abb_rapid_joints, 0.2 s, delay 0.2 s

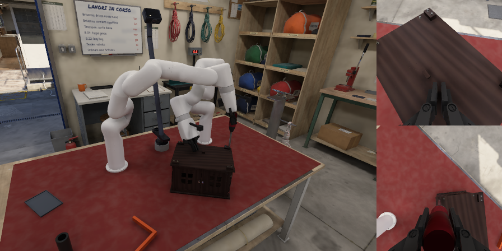R joints 41 20 19 77 -13 66 16, 442 192 360, 25 22 -94, 70 -72 1, 36. L joints 38 -10 19 138 -44 46 98, 374 6 207, 58 10 -81, 18 -98 0, 7. Camera 1110 -556 762, -74 52 -42, 55 83 5
T_ROB_R: MoveAbsJ [40.5,20.2,19.1,76.6,-12.5,66.0,16.4], vmax, fine, tool0;
T_ROB_R: g_MoveTo 36.3;
T_ROB_L: MoveAbsJ [38.3,-9.9,19.3,137.9,-44.0,45.9,97.7], vmax, fine, tool0;
T_ROB_L: g_MoveTo 7.2;

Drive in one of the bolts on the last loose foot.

T_ROB_R: MoveAbsJ [40.9,21.2,19.4,71.6,-11.7,70.6,15.8], vmax, fine, tool0;
T_ROB_R: g_MoveTo 26.7;
T_ROB_L: g_MoveTo 8.6;
